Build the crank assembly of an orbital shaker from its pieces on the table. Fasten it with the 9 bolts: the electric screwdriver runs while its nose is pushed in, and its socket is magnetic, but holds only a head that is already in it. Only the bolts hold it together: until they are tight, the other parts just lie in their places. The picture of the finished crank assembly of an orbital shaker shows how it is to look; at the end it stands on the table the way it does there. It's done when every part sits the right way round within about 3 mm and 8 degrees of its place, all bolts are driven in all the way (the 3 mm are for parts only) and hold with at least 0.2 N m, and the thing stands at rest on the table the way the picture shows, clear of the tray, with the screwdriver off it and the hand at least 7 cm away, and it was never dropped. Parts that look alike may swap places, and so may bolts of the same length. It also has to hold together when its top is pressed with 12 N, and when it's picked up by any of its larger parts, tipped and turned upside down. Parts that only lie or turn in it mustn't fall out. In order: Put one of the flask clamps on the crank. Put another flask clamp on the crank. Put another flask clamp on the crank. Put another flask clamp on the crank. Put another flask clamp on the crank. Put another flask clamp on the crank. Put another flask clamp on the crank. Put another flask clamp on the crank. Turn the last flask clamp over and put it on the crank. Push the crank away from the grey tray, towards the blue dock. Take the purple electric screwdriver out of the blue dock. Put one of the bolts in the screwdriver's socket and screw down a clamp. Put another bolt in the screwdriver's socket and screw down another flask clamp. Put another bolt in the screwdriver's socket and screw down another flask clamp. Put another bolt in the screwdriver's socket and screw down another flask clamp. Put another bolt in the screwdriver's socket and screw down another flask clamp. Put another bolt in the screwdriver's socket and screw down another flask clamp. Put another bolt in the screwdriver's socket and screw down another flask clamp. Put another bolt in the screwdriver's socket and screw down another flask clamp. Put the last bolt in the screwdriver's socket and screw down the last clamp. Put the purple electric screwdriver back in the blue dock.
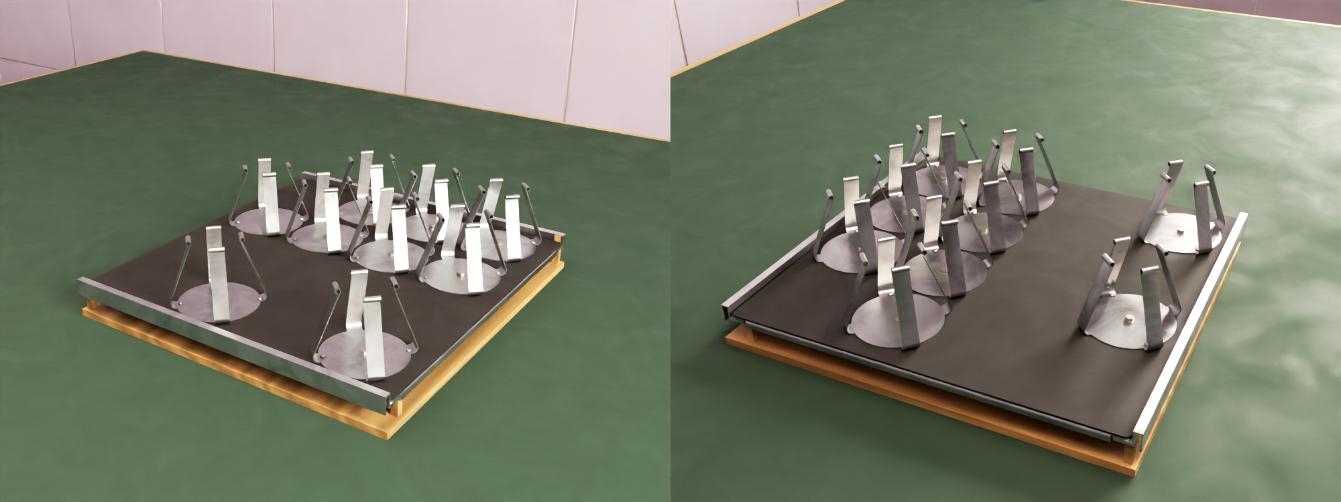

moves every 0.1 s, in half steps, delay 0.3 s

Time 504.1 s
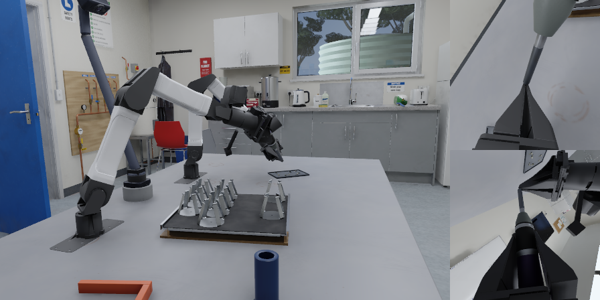C510 R539543543581527552461459583033 L553566560544559432419558497001

R510474503511508496500 L496472484486506491500
R512466504510506492500 L498480490491504495500
R512462504511506489500 L500486494494502496500
R512462504 L498488494
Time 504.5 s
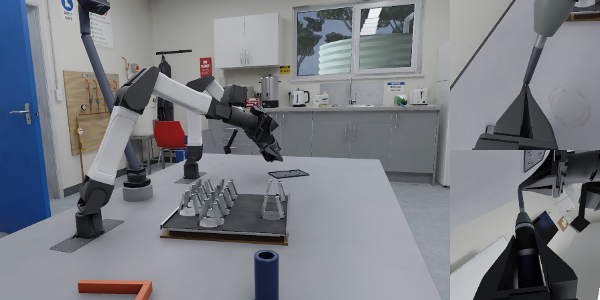C510 R539542543582529550465456583033 L553566560549555432421560492001

hold
hold
hold
hold
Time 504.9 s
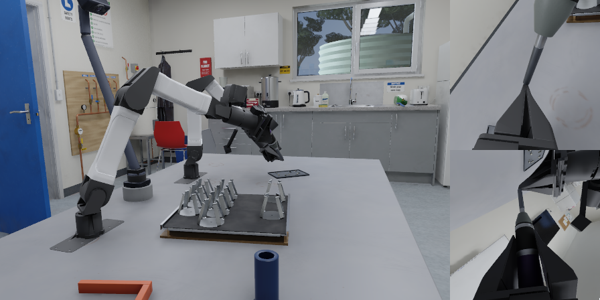C510 R539542543583528549466455583033 L553565560550554432421561491000

hold
hold
hold
hold
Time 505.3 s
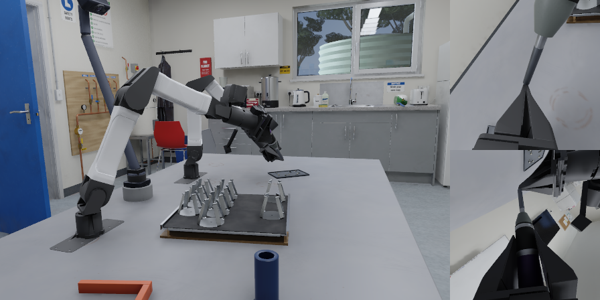C510 R540542543583528549466455583033 L553565560550554432421561490000

hold
hold
hold
hold
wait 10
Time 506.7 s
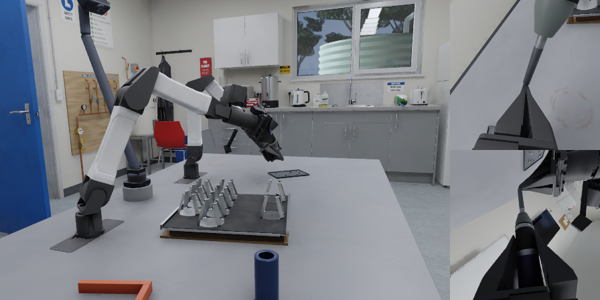C510 R540542543583528549467455583033 L554565560550553432422561490000

hold
hold
hold
hold
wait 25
